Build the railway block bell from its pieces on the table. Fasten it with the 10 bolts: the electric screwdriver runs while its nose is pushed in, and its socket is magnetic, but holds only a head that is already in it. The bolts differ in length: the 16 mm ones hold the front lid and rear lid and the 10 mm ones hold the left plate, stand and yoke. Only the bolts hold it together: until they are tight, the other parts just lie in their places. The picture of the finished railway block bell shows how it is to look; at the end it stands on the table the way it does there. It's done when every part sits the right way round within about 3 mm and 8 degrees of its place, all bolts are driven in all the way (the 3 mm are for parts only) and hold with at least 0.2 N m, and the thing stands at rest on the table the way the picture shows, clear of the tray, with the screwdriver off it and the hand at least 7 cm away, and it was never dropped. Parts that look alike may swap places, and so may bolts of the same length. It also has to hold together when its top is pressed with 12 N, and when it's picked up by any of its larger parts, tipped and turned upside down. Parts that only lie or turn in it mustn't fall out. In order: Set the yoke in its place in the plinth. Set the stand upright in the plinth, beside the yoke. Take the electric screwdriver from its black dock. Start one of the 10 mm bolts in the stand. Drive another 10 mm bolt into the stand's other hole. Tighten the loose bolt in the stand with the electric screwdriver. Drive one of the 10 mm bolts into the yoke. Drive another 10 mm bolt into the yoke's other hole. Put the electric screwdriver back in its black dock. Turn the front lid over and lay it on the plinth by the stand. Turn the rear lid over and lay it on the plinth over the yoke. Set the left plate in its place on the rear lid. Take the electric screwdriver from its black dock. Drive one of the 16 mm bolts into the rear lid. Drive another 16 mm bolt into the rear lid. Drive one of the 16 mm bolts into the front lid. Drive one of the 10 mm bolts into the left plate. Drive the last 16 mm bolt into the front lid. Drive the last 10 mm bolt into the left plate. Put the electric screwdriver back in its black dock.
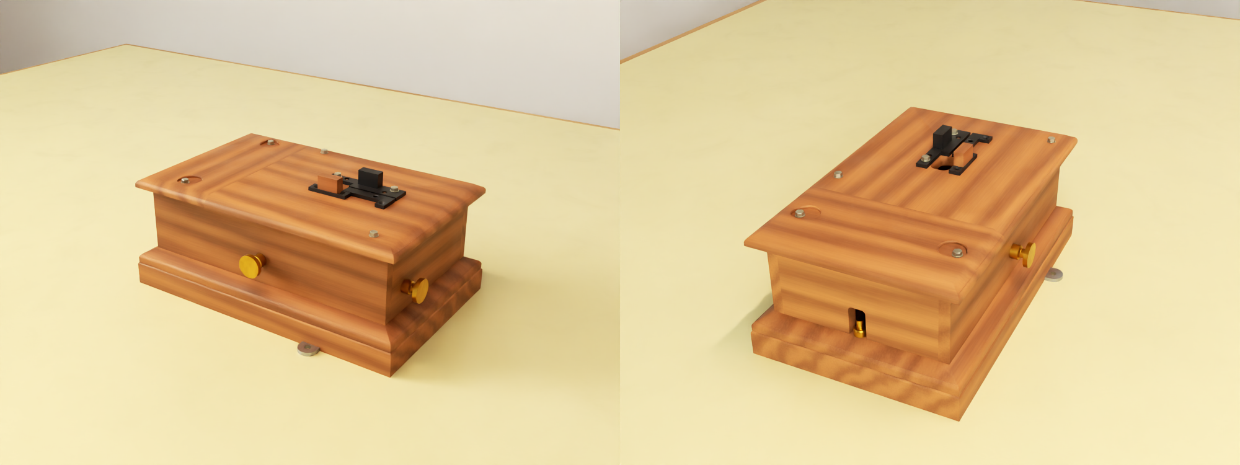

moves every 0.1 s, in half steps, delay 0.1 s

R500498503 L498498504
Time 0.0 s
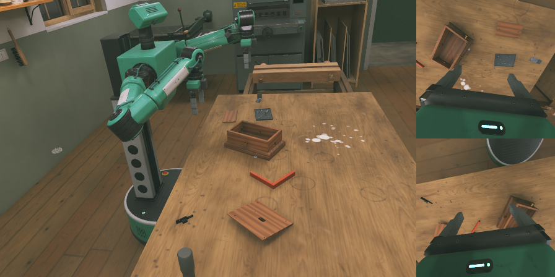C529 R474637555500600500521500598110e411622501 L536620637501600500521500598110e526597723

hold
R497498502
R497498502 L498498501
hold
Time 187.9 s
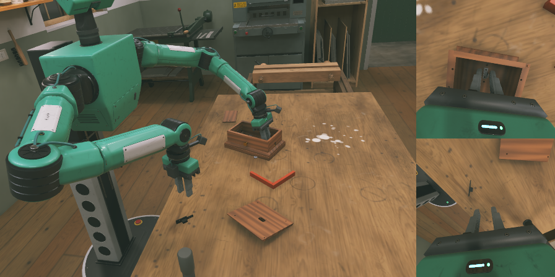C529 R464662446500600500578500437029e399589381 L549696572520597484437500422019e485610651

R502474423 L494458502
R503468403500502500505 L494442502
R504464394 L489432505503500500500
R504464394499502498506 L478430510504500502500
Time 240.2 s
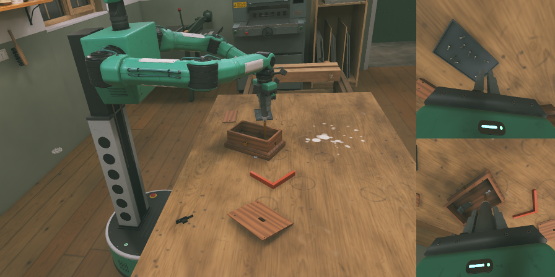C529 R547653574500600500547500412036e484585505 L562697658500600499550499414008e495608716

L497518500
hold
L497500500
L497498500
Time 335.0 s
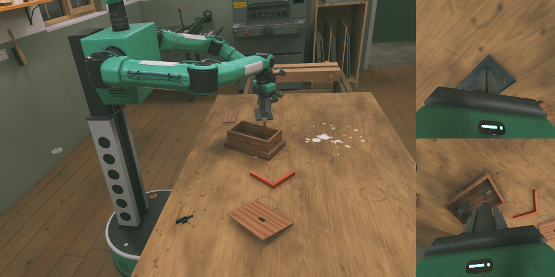C529 R546655574501600500547499412036e483589505 L564705662500600500413500451002e497609713

R497508500
R496506498
R498504497
R498504497
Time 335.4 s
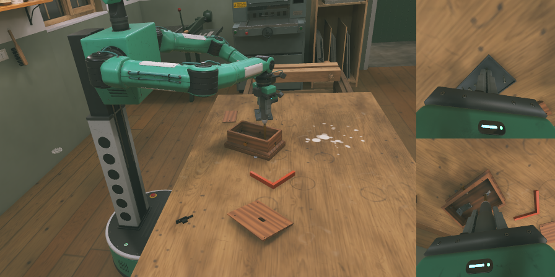C529 R546657574501600500547499412036e483590505 L564705662500600500413500451002e497609713

R499504498
R497502500
R497500500
R496500498
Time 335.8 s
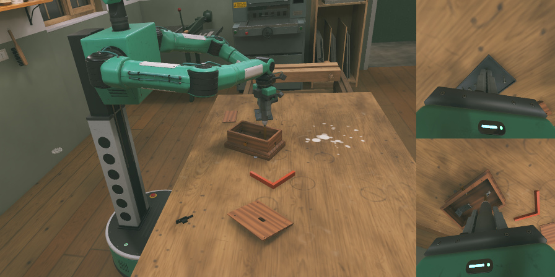C529 R546659574501600500547499412036e483591505 L564705662500600500413500451002e497609713

hold
hold
hold
R497500500
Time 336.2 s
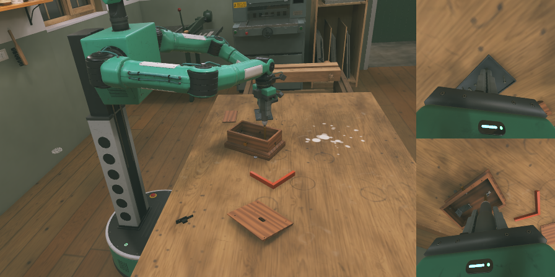C529 R546659574501600500547500412036e483591505 L564705662500600500413500451002e497609713

R494500499
R495500496
R497502495
R499500496
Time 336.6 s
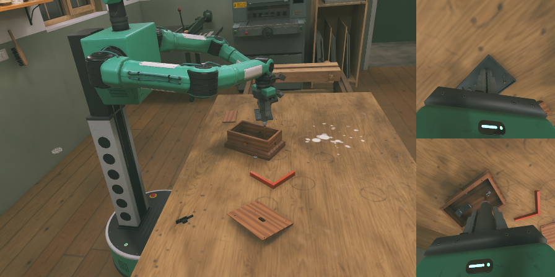C529 R546660574502600500547499412036e483591505 L564705662500600500413500451002e497609713

R499500498
R498500501
R498502501
R497504500
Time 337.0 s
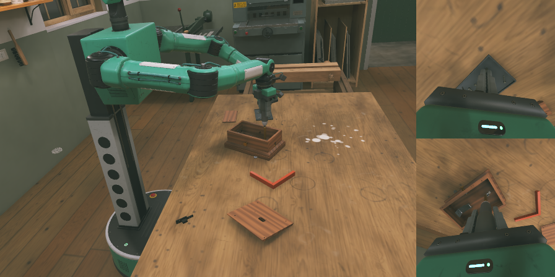C529 R546660574501600500547500412036e483591505 L564705662500600500413500451002e497609713

R498506497
R497508495
R498510497
R498510497
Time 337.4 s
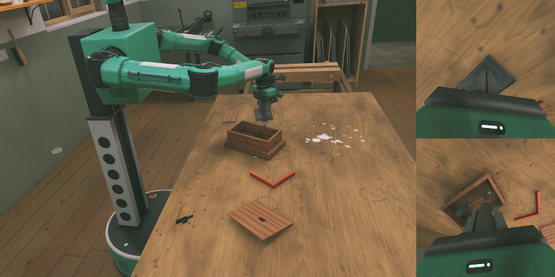C529 R546660574501600500547500412036e483592505 L564705662500600500413500451002e497609713

hold
hold
R498508497
R496508498
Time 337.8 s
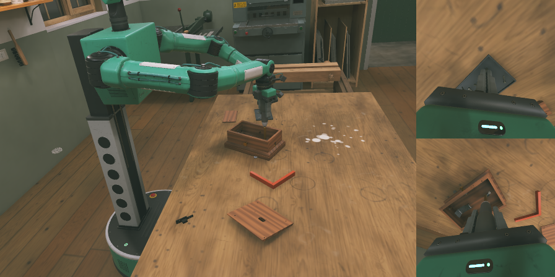C529 R546661574501600500547500412036e483592505 L564705662500600500413500451002e497609713

hold
hold
hold
R497508500
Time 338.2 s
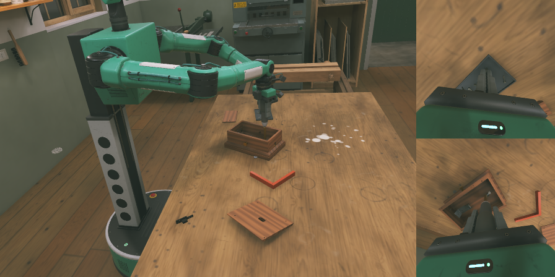C529 R546661574502600500547499412036e483592505 L564705662500600500413500451002e497609713

hold
hold
R498508497
hold
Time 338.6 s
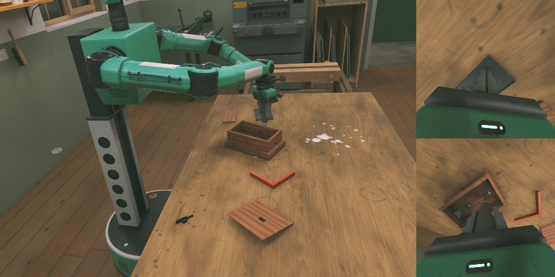C529 R546661574501600500547499412036e483592506 L564705662500600500413500451002e497609713

R498508497
hold
hold
R498510497
